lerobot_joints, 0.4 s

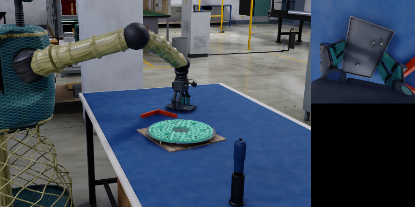R joints 112 31 50 87 -67 -65 -86, 846 -191 19, 0 0 -100, -78 -63 0, 96. Torso joints 503. Base. Camera -30 -2162 646, 33 90 -27, 94 -35 0
{"j1.pos": 112.4, "j2.pos": 31.5, "j3.pos": 49.7, "j4.pos": 87.0, "j5.pos": -67.4, "j6.pos": -64.7, "j7.pos": -85.6, "grip.pos": 85, "t1.pos": 503.1, "forward.pos": 0.0, "left.pos": 0.0, "turn_left.pos": 0.0}

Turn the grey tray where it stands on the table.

{"j1.pos": 112.2, "j2.pos": 31.8, "j3.pos": 50.3, "j4.pos": 87.3, "j5.pos": -68.1, "j6.pos": -64.7, "j7.pos": -93.6, "grip.pos": 77, "t1.pos": 503.4, "forward.pos": 0.0, "left.pos": 0.1, "turn_left.pos": 0.0}
